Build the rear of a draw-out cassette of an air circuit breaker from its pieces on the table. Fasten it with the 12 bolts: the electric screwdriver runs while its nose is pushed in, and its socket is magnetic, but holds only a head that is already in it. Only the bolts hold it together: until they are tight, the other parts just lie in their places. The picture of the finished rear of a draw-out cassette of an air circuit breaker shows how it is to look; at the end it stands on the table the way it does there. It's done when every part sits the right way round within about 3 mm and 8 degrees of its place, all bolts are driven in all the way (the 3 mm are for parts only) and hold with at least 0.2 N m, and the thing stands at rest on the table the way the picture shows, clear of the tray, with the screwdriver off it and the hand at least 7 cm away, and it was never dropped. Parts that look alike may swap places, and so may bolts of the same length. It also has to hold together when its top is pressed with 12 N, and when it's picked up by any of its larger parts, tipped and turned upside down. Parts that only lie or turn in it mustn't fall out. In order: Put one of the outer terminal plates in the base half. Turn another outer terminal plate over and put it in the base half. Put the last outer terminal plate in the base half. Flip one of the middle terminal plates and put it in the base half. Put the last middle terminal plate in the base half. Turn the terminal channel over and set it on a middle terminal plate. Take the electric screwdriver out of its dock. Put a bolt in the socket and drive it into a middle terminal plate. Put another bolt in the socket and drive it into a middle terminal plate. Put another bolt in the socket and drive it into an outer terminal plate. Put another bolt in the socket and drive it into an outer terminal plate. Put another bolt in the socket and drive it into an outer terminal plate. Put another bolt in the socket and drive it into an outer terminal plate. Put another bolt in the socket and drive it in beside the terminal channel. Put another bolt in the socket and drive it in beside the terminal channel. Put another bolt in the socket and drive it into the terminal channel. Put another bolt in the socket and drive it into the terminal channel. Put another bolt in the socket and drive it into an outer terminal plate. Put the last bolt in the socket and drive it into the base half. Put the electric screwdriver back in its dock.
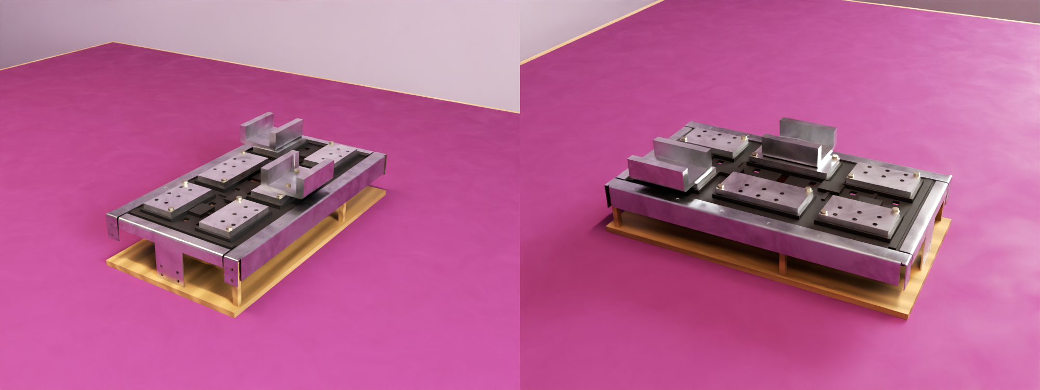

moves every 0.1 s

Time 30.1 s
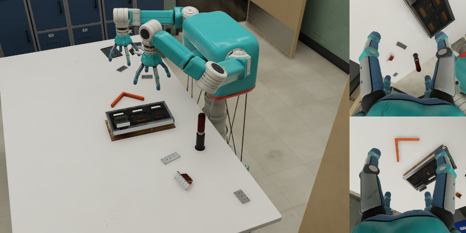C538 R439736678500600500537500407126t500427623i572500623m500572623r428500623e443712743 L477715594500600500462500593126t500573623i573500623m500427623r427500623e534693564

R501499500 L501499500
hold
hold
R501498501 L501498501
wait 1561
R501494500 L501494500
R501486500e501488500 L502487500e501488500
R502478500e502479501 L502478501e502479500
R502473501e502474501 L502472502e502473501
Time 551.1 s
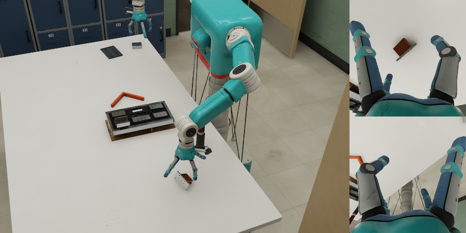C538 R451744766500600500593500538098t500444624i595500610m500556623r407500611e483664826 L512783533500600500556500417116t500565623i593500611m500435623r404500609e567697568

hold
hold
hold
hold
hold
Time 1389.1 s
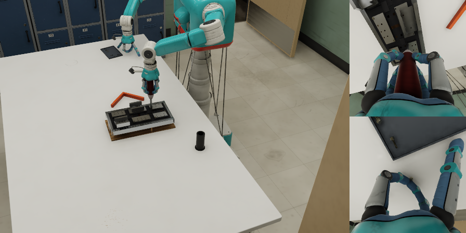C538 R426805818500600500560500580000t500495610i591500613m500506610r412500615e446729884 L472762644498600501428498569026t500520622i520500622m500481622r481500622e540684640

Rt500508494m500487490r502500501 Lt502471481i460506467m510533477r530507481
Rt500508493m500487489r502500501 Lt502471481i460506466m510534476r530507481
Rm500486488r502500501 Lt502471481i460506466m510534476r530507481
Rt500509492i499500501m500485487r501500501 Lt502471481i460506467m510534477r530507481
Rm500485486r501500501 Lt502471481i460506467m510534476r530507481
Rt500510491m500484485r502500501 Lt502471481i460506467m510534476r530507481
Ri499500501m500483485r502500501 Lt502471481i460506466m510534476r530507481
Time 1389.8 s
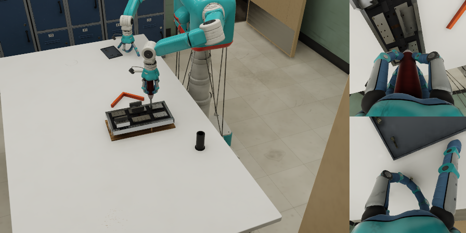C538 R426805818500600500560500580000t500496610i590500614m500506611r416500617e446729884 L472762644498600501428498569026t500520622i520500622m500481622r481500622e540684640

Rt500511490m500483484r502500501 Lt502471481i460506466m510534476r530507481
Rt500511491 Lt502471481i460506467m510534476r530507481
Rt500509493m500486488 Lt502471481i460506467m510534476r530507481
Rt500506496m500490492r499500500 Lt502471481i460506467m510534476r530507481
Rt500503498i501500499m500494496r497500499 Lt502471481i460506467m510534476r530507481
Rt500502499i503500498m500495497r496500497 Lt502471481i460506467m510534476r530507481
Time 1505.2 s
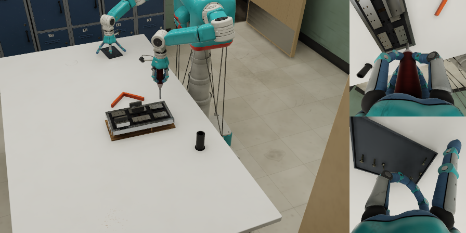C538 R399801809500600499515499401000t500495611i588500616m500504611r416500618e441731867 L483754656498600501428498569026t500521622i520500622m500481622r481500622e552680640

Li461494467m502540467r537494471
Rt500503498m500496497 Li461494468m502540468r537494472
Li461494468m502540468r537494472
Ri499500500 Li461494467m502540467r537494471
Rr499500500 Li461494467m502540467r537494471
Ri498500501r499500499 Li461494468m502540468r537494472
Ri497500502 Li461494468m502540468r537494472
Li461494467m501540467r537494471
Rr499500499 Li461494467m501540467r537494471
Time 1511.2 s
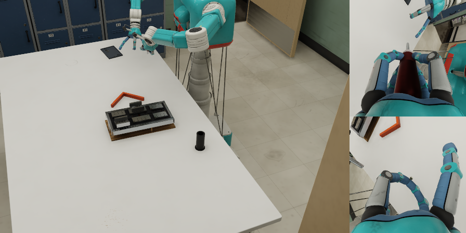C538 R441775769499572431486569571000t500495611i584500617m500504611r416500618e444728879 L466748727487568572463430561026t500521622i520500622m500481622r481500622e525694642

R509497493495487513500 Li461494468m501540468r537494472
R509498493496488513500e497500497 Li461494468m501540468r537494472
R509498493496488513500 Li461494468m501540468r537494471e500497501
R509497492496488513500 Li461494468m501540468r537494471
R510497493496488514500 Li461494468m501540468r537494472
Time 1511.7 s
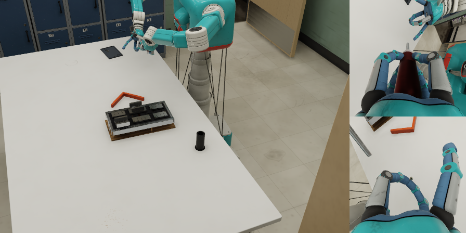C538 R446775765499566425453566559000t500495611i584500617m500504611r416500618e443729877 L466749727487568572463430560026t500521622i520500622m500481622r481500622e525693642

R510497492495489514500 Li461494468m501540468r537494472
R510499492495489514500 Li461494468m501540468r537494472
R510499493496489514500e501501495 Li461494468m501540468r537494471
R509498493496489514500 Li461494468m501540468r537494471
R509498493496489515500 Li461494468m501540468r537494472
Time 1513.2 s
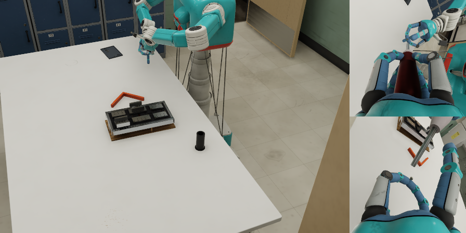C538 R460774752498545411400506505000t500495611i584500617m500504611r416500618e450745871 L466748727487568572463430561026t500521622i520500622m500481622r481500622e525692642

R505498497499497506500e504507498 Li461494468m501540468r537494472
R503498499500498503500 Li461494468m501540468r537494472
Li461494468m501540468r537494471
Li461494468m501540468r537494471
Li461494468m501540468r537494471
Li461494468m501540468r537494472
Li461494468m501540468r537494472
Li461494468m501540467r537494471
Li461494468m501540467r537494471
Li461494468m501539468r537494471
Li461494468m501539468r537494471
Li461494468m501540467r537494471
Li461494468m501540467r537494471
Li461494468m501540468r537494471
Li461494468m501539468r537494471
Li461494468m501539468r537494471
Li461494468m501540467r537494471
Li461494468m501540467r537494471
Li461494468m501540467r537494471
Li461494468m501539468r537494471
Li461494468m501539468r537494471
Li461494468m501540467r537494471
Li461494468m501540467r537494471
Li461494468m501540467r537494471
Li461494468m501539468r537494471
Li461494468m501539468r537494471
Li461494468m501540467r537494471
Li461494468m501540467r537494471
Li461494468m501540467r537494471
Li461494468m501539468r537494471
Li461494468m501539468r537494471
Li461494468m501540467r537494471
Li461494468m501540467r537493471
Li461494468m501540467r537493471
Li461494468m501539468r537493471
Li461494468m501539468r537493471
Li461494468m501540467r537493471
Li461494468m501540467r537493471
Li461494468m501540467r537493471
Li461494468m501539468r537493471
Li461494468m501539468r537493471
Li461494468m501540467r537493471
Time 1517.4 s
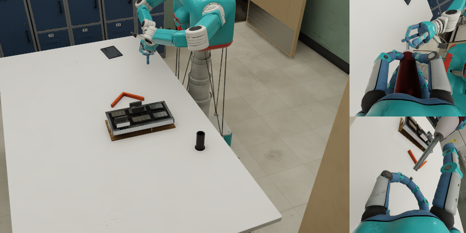C538 R461774751499544410400500501000t500495611i584500617m500504611r416500618e451747871 L466748727487568572463430561026t500521622i520500622m500481622r481500622e525692642

Li461494468m501540467r537493471
Li461494468m501540467r537493471
Li461494468m501539468r537493471
Li461494468m501539468r537493471
Li461494468m501540467r537493471
Li461494468m501540467r537493471
Li461494468m501540467r537493471
Li461494468m501539468r537493471
Li461494468m501539468r537493471
Li461494468m501540467r537493471
Li461494468m501540467r537493471
Li461494468m501540467r537493471
Li461494468m501539468r537493471
Li461494468m501539468r537493471
Li461494468m501540467r537493471
Li461494468m501540467r537493471
Li461494468m501540467r537493471
Li461494468m501539468r537493471
Li461494468m501539468r537493471
Li461494468m501540467r537493471
Li461494468m501540467r537493471
Li461494468r537493471
Li461494468m501539468r537493471
Li461494468m501539468r537493471
Li461494468m501540467r537493471
Li461494468m501540467r537493471
Li461494468r537493471
Li461494468m501539468r537493471
Li461494468m501539468r537493471
Li461494468r537493471
Li461494468m501540467r537493471
Li461494468m501540467r537493471
Li461494468r537493471
Li461494468m501539468r537493471
Li461494468m501539468r537493471
Li461494468r537493471
Li461494468m501540467r537493471
Li461494468m501540467r537493471
Li461494468r537493471
Li461494468m501539468r537493471
Li461494468r537493471
Li461494468r537493471
Li461494468m501540467r537493471
Li461494468r537493471
Li461494468r537493471
Li461494468m501539468r537493471
Li461494468r537493471
Li461494468r537493471
Li461494468m501540467r537493471
Li461494468r537493471
Li461494468r537493471
Li461494468m501539468r537493471
Li461494468r537493471
Li461494468r537493471
Li461494468m501540467r537493471
Li461494468r537493471
Li461494468r537493471
Li461494468m500539468r537493471
Li461494468r537493471
Li461494468r537493471
Li461494468m500540467r537493471
Li461494468r537493471
Li461494468r537493471
Li461494468r537493471
Li461494468r537493471
Li461494468r537493471
Li461494468r537493471
Li461494468r537493471
Li461494468r537493471
Li461494468r537493471
Li461494468r537493471
Li461494468r537493471
Li461494468r537493471
Li461494468r537493471
Li461494468r537493471
Li461494468r537493471
Li461494468r537493471
Li461494468r537493471
Li461494468r537493471
Li461494468r537493471
Li461494468r537493471
Li461494468r537493471
Li461494468r537493471
Li461494468r537493471
Li461494468r537493471
Li461494468r537493471
Li461494468r537493471
Li461494468r537493471
Li461494468r537493471
Li461494468r537493471
Li461494468r537493471
Li461494468r537493471
Li461494468r537493471
Li461494468r537493471
Li461494468r537493471
Li461494468r537493471
Li461494468r537493471
Li461494468r537493471
Li461494468r537493471
Li461494468r537493471
Li461494468r537493471
Li461494468r537493471
Li461494468r537493471
Li461494468r537493471
Li461494468r537493471
Li461494468r537493471
Li461494468r537493471
Li461494468r537493471
Li461494468r537493471
Li461494468r537493471
Li461494468r537493471
Li461494468r537493471
Li461494468r537493471
Li461494468r537493471
Li461494468r537493471
Li461493468r537493471
Li461493468r537493471
Li461493468r537493471
Li461493469r537493471
Li461493469r537493471
Li461493468r537493471
Li461493468r537493471
Li461493468r537493471
Li461493469r537493471
Li461493469r537493471
Li461493468r537493471
Li461493468r537493471
Li461493468r537493471
Li461493469r537493471
Li461493469r537493471
Li461493468r537493471
Li461493468r537493471
Li461493468r537493471
Li461493469r537493471
Li461493469r537493471
Li461493468r537493471
Li461493468r537493471
Li461493468r537493471
Li461493469r537493471
Li461493469r537493471
Li461493469r537493471
Li461493468r537493471
Li461493468r537493471
Li461493469r537493471
Li461493469r537493471
Li461493469r537493471
Li461493468r537493471
Li461493469r537493471
Li461493469r537493471
Li461493469r537493471
Li461493469r537493471
Li461493469r537493471
Li461493469r537493471
Li461493469r537493471
Li461493469r537493471
Li461493469r537493471
Li461493469r537493471
Li461493469r537493471
Li461493469r537493471
Li461493469r537493471
Li461493469r537493471
Li461493469r537493471
Li461493469r537493471
Li461493469r537493471
Li461493469r537493471
Li461493469r537493471
Li461493469r537493471
Li461493469r537493471
Li461493469r537493471
Li461493469r537493471
Li461493469r537493471
Li461493469r537493471
Li461493469r537493471
Li461493469r537493471
Li461493469r537493471
Li461493469r537493471
Li462493469r537493471
Li462493469r537493471
Li461493469r537493471
Li461493469r537493471
Li462493469r537493471
Li462493469r537493471
Li462493469r537493471
Li462493469r537493471
Li462493469r537493471
Li462493469r537493471
Li462493469r537493471
Li462493469r537493471
Li462493469r537493471
Li462493469r537493471
Li462493469r537493471
Li462493469r537493471
Li462493469r537493471
Li462493469r537493471
Li462493469r537493471
Li462493469r537493471
Li462493469r537493471
Li462493469r537493471
Li462493469r537493471
R501498500t500502499m500497498 Li462493469r537493471
R502496498i501500499r499500499e502503499 Li462493469r537493471
R502495497500499499500t500501499i503500499m500498498r497500498e502504497 Li462493469r537493471
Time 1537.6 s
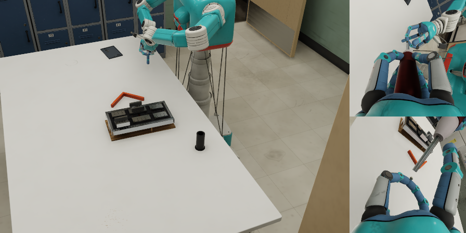C538 R461773751499544410400501501000t500495611i584500617m500504611r416500617e451747871 L466748727487568572463430561026t500521622i520500622m500481622r481500622e525692642

R503495497i504500498r496500497 Li462493469r537493471
R503495498500499499500i504500498m500498499r496500497 Li462493469r537493471
R503495498501499499500i504500497r496500497e498499497 Li462493469r537493471
R502496498501499499500i505500496 Li462493469r537493471
R501497498r497500498 Li462493469r537493471
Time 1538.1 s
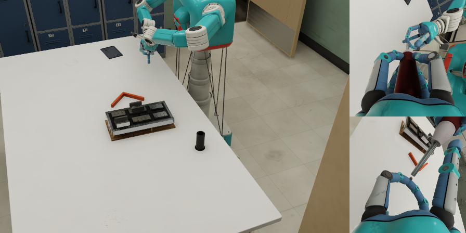C538 R462772749502545411400503499000t500495611i591500613m500504611r411500614e451748869 L466748727487568572463430561026t500521622i520500622m500481622r481500622e525692642

R501497499i503500497 Li462493469r537493471
R501496500m500499499r498500499 Li462493469r537493471
R501496500t500501500 Li462493469r537493471
R501498499 Li462493469r537493471
Ri504500497 L501498500i462493469r537493471
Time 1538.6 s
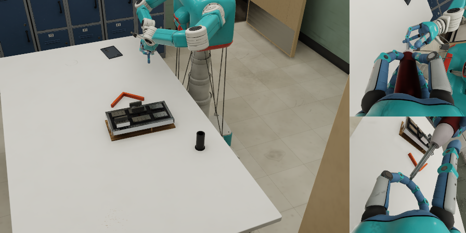C538 R462771749502545411400503499000t500495611i590500614m500504611r408500612e450747868 L466748727487568572463430561026t500521622i520500622m500481622r481500622e525692642

Li462493469r537493471
R501498500501500500500 Li462493469r537493471
R502498499502499501500r499500499 Li462493469r537493471
R502498499503499501500 Li462493469r537493471
R501498500504499501500 Li462493469r537493471
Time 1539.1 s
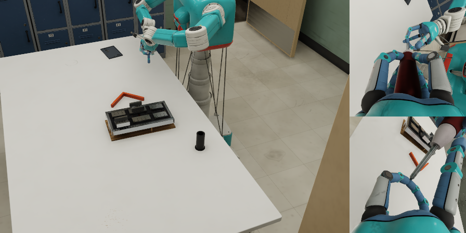C538 R462771749502548412400502498000t500496611i594500611m500504611r408500612e449746867 L466749727487568572463430561026t500521622i520500622m500481622r481500622e525692642

R501498500504499502500 Li462493469r537493471
R501498500504499502500 Li462493469r537493471
R501497500504499502500 Li462493469r537493471
R501497500505499502500 Li462493469r537493471
R501497500505499502500 Li462493469r537493471
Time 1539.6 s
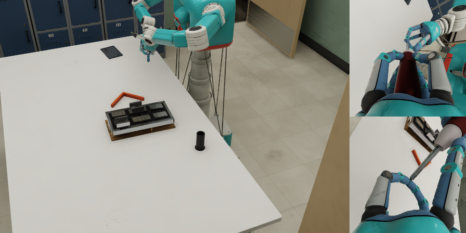C538 R462771749502555417400498497000t500496611i594500611m500504611r407500611e446742864 L466749727487568572463430561026t500521622i520500622m500481622r481500622e525692642

R500497500504499501500 Lt500475485i462493469r537493471
R500497501503500501500 Li462493469r537493471
R500498501502500501500 Li462493469r537493471
Li462493469r537493471
R500497501501500500500 Li462493469r537493471
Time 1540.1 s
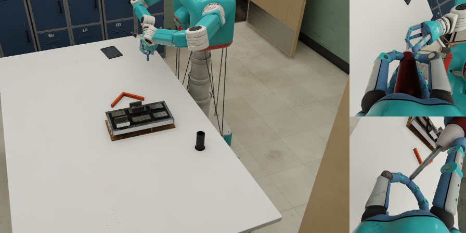C538 R462771749502559419400497496000t500496611i594500611m500504611r407500611e444740862 L466749727487568572463430561026t500521622i520500622m500481622r481500622e525692642

Li462493469r537493471
Li462493469r537493471
Li462493469r537493471
R501498500 Li462493469r537493471
R502499499 Li462493469r537493471
Li462493469r537493471
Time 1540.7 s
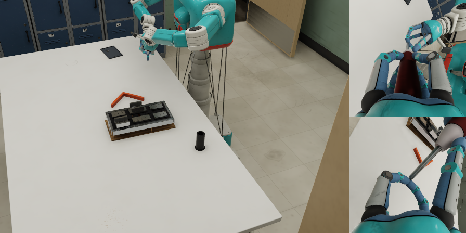C538 R462771749502559419400497496000t500496611i594500611m500504611r407500611e444740862 L466749727487568572463430561026t500521622i520500622m500481622r481500622e525692642

R501498499 Li462493469r537493471
Li462493469r537493471
Li462493469r537493471
R500498501 Li462493469r537493471
Li462493469r537493471
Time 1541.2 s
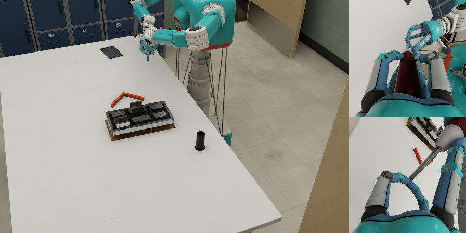C538 R462771748502559419400498496000t500496611i594500611m500504611r407500611e444740862 L466749727487568572463430561026t500521622i520500622m500481622r481500622e525692642

R500498502 Li462493469r537493471
Li462493469r537493471
R501499502 Li462493469r537493471
R501499502499500500500 Li462493469r537493471
R501500502 Li462493469r537493471
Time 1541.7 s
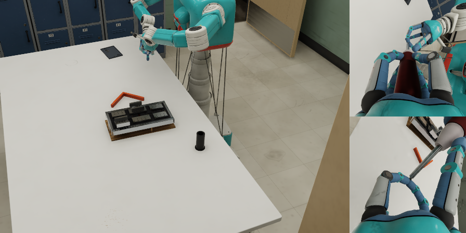C538 R462771749502559419400498496000t500496611i594500611m500504611r407500611e444740863 L466749727487568572463430561026t500521622i520500622m500481622r481500622e525692642

R501500503499500500500 Li462493469r537493471
R500501504 Li462493469r537493471
R500501504 Li462493469r537493471
R500503504 Li462493469r537493471
R500503504 Li462493469r537493471
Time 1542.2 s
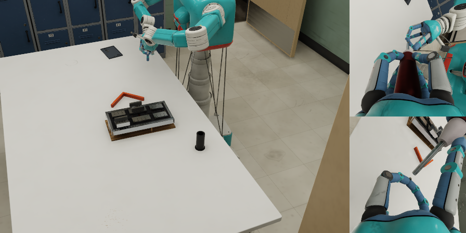C538 R462772751502558419400498496000t500496611i594500611m500504611r407500611e445741865 L466749727487568572463430561026t500521622i520500622m500481622r481500622e525692642

Li462493469r537493471
Li462493469r537493471
Li462493469r537493471
Li462493469r537493471
Li462493469r537493471
Li462493469r537493471
Li462493469r537493471
Li462493469r537493471
Li462493469r537493471
Li462493469r537493471
Li462493469r537493471
Rm500498499 Li462493469r537493471
Li462493469r537493471
Li462493469r537493471
Li462493469r537493471
Li462493469r537493471
Li462493469r537493471
Li462493469r537493471
Li462493469r537493471
Li462493469r537493471
Li462493469r537493471
Li462493469r537493471
Li462493469r537493471
Li462493469m499540467r537493471
Li462493469m499540467r537493471
Li462493469m499540467r537493471
Li462493469m499540467r537493471
Li462493469m499540467r537493471
Li462493469m499540467r538493471
Li462493469m499540467r538493471
Li462493469m499540467r537493471
Li462493469m499540467r537493471
Li462493469m499540467r537493471
Li462493469m499540467r537493471
Li462493469m499540467r537493471
Li462493469m499540467r537493471
Li462493469m499540467r537493471
Li462493469m499540467r537493471
Li462493469m499540467r537493471
Li462493469m499540467r537493471
Li462493469m499540467r537493471
Li462493469m499540467r537493471
Li462493469m499540467r537493471
Li462493469m499540467r537493471
Li462493469m499540467r537493471
Li462493469m499540467r537493471
Li462493469m499540467r537493471
Li462493469m499540467r537493471
Li462493469m499540467r537493471
Li462493469m499540467r537493471
Li462493469m499540467r537493471
Rm500498498 Li462493469m499540467r537493471
Li462493469m499540467r537493471
Li462493469m499540467r537493471
Li462493469m499540467r537493471
Li462493469m499540467r537493471
Li462493469m499540467r537493471
Li462493469m499540467r537493471
Li462493469m499540467r537493471
Li462493469m499540467r537493471
Li462493469m499540467r537493471
Li462493469m499540467r537493471
Li462493469m499540467r537493471
Li462493469m499540467r537493471
Li462493469m499540467r537493471
Li462493469m499540467r537493471
Li462493469m499540467r537493471
Li462493469m499540467r537493471
Li462493469m499540467r537493471
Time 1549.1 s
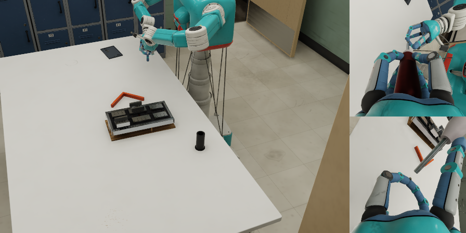C538 R461773751502558419400498496000t500496611i594500611m500504611r407500611e445741866 L466749727487568572463430561026t500521622i520500622m500481622r481500622e525692642

Rt500501499m500496497r501500501 Li462493469m499540467r537493471
R500499501t500502499i499500501m500495497r503500502 Li462493469m499540467r537493471
R500500502i498500502m500495496r505500504 Li462493469m499540467r537493471
R500501503t500502498i497500502r505500504 Li462493469m499540467r537493471
R501500503t500503498i497500502r505500503 Li462493469m499540467r537493471
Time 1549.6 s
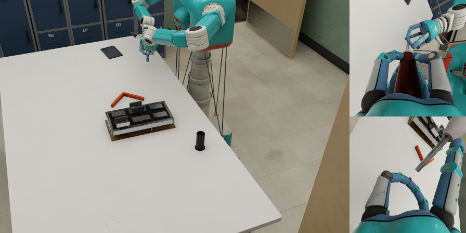C538 R461774752502558419400498496000t500495611i591500613m500504611r412500615e446741867 L466749727487568572463430561026t500521622i520500622m500481622r481500622e525692642

R501500502i498500502r503500502 Li462493469m499540467r537493471
Ri496500503 Li462493469m499540467r537493471
Ri496500503r502500501 Li462493469m499540467r537493471
Ri498500502 Li462493469m499540467r537493471
Ri499500501 Li462493469m499540467r537493471
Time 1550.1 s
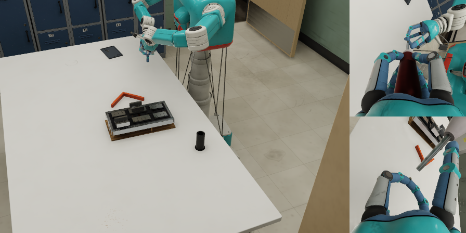C538 R461774753502558419400498496000t500496611i587500616m500504611r416500617e446741867 L466749727487568572463430561026t500521622i520500622m500481622r481500622e525692642

Li462493469m499540467r537493471
Ri501500499 Li462493469m499540467r537493471
Ri502500499 Li462493469m499540467r537493471
Li462493469m499540467r537493471
Li462493469m499540467r537493471
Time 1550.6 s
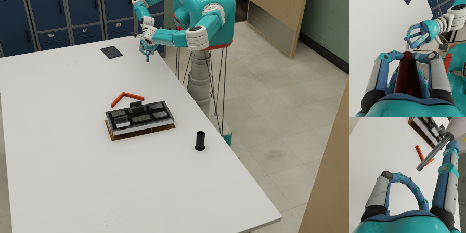C538 R461774753502558419400498496000t500496611i588500615m500504611r416500617e446741867 L466749727487568572463430561026t500521622i520500622m500481622r481500622e525692642

Li462493469m499540467r537493471
Li462493469m499540467r537493471
Ri499500500 Li462493469m499540467r537493471
L501497500i462493469m499540467r537493471
Ri498500501 L502496498i462493469m499540467r537493471
R500498502i496500502 L502494496i462493469m499540467r537493471
R498498504501501499500 L502492494i462493469m499540467r537493471
